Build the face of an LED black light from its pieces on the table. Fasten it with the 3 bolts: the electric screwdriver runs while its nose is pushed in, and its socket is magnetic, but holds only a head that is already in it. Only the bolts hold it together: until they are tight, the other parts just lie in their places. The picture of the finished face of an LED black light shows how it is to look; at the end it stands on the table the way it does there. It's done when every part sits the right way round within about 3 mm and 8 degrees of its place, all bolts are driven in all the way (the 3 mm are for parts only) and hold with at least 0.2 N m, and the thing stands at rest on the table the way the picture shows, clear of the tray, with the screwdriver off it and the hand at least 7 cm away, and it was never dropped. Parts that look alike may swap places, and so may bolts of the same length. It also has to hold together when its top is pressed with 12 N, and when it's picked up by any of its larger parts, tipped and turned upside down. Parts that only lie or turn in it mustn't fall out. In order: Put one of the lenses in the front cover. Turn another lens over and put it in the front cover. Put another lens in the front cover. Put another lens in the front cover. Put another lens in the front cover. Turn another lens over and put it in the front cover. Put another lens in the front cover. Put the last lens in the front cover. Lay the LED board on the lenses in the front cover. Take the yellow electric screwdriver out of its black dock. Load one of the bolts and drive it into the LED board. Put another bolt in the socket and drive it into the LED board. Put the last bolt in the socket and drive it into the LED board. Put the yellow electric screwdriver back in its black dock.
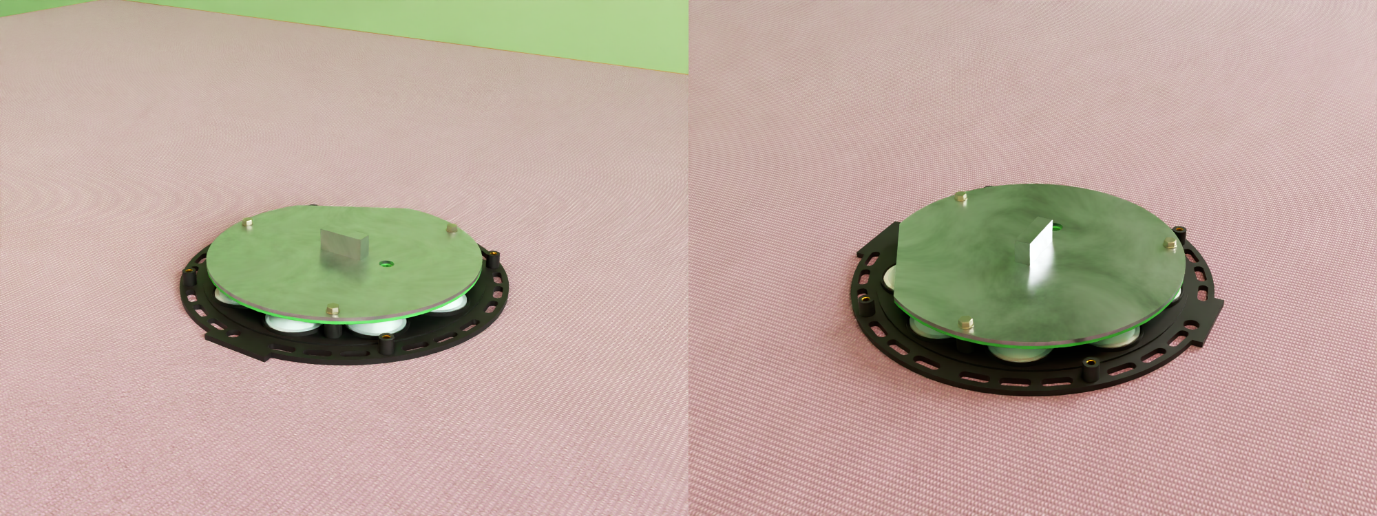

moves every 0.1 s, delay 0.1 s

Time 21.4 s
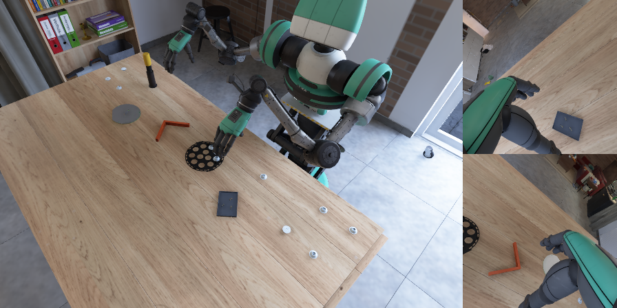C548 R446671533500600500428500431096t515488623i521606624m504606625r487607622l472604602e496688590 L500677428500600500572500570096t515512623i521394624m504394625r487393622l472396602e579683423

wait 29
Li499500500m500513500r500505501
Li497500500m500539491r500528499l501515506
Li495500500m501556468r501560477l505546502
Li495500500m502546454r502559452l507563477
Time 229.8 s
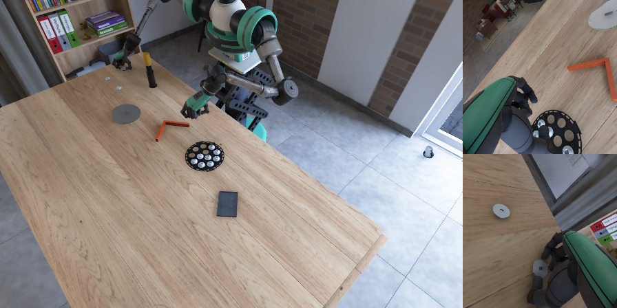C548 R335749642500600500400500510018t516524606i517570607m506544569r490540561l479540555e399658703 L463707492500600500592500540026t516481607i516425608m506457574r490460566l479461559e559695521

Rt500502500i500498500m500500503r500500503l500500503
Ri501496499m500500497r500501498l500501498
Rt500504499i501496499m500500497r500500497
Rt500503499i500497499m500500497r500500497
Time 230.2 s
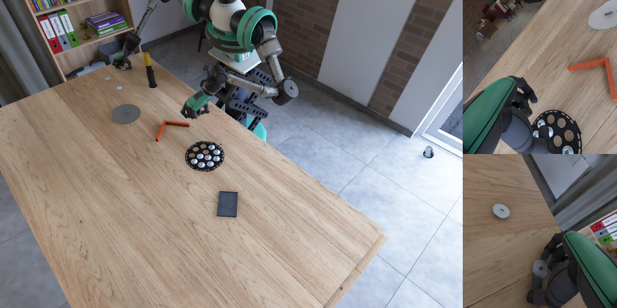C548 R335749642500600500400500510017t517525606i517569607m506544572r490540564l479539558e399658703 L463707492500600500592500540026t516481607i516425608m506457574r490460566l479461559e559695521

Ri500498500m500500497r500500497l500501498
Rt500502500i500498500m500500497l500501498
Rt501503500i501497500m500500497r500500497l500501498
Rm500500497r499501498l500501498
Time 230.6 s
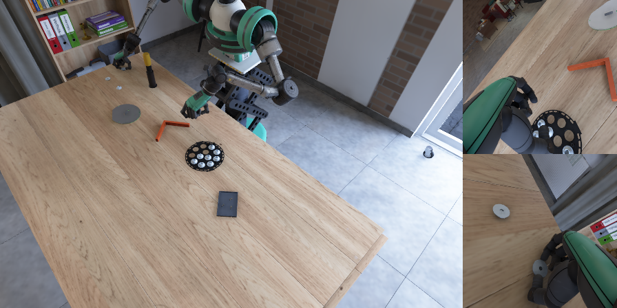C548 R335749642500600500400500510014t517526606i517567607m506544568r491541560l478540555e399658703 L463707492500600500592500540026t516481607i516425608m506457574r490460566l479461559e559695521

Rt501504499i501496499m500501498
Rm500501498r500501499
Rr500501499l500500499
hold
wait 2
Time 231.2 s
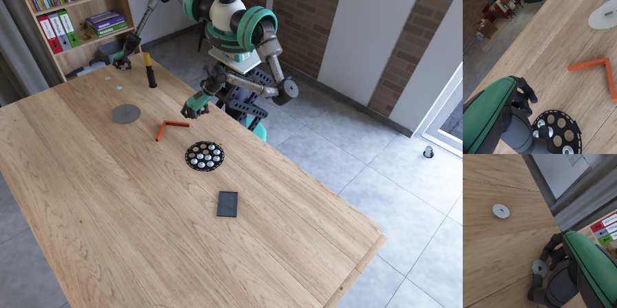C548 R335749642500600500400500510014t517527606i518567608m506545564r490542557l478541552e399658703 L463707492500600500592500540026t516481607i516425608m506457574r490460566l479461559e559695521

hold
hold
hold
hold
hold
hold
hold
hold
hold
hold
hold
hold
hold
hold
hold
Rt500504499
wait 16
R500498500
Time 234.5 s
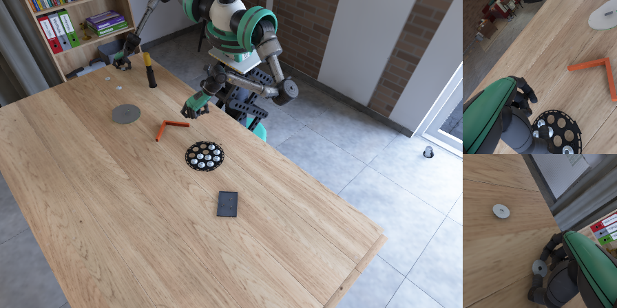C548 R335749642500600500400500510014t517527607i518567608m506545564r490542557l478541552e399658703 L463707492500600500592500540026t516481607i516425608m506457574r490460566l479461559e559695521

R500490500
R500480500
R501471500
R501469500
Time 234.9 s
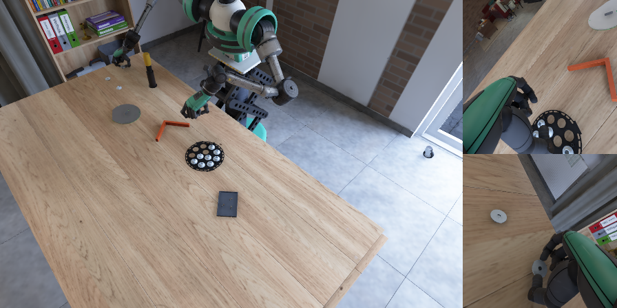C548 R335743642500600500400500510014t517527607i518567608m506545564r490542557l478541552e399654703 L463707492500600500592500540026t516481607i516425608m506457574r490460566l479461559e559695521

R500475500
R500483500501500500500
R500492501
hold
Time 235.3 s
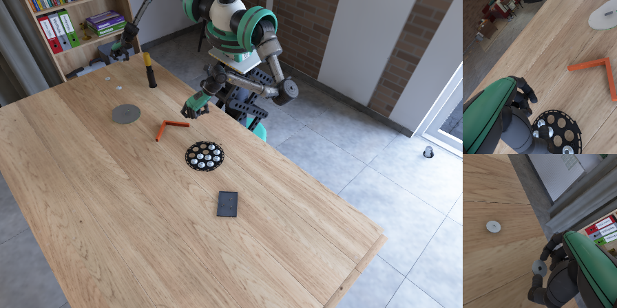C548 R335734642499600500400499510014t517527607i518567608m506545564r490542557l478541552e400645704 L463707492500600500592500540026t516481607i516425608m506457574r490460566l479461559e559695521

hold
R500500500
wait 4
B500495500
B500484500
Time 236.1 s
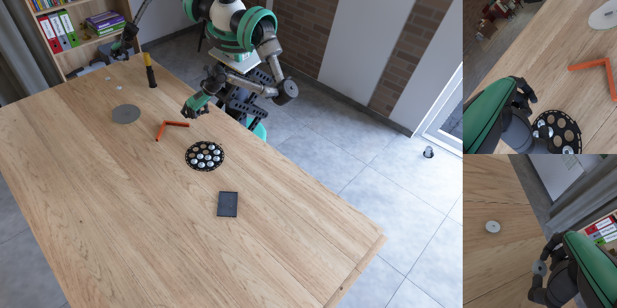C548 R335734642500600501400500510014t517527607i518567608m506545564r490542557l478541552e400645704 L463707492500600500592500540026t516481607i516425608m506457574r490460566l479461559e558695522

B500471500
B500461499
B500455499
B499454500
